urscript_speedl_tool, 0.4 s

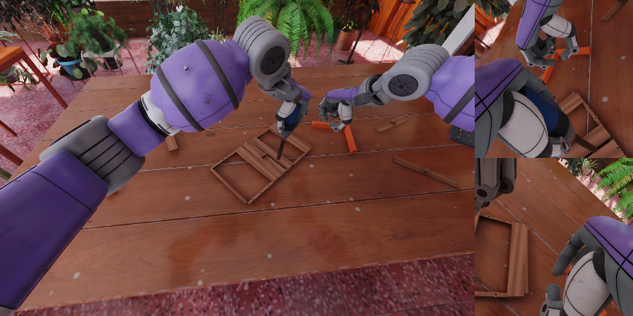R 257 347 412, 0 100 0, -29 0 96, 5, tips 17 33 107, 18 61 108, 7 44 74, -10 40 66. L 125 308 364, -2 100 1, -81 -1 -59, 28, tips 15 -26 124, 21 -70 125, 5 -69 124, -12 -67 122. Base. Head -5 50. Camera 479, 0 77 64, 100 0 0

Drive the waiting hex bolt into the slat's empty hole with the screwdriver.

speedl(in_tool([0.000, 0.000, 0.000, 0.00, 0.00, 0.00]), a=5) # right
rq_move(243) # right
set_thumb([0.000, 0.000, 0.000]) # right
set_index([0.000, 0.000, 0.000]) # right
set_middle([0.000, 0.000, 0.000]) # right
set_ring([0.000, 0.000, 0.000]) # right
speedl(in_tool([0.065, 0.000, 0.002, 0.00, 0.00, 0.00]), a=5) # left
rq_move(220) # left
set_thumb([0.000, 0.000, 0.000]) # left
set_index([0.000, 0.000, 0.000]) # left
set_middle([0.000, 0.000, 0.000]) # left
set_ring([0.000, 0.000, 0.000]) # left
set_base([0.000, 0.000, 0.000])
set_head([0.00, 0.00])
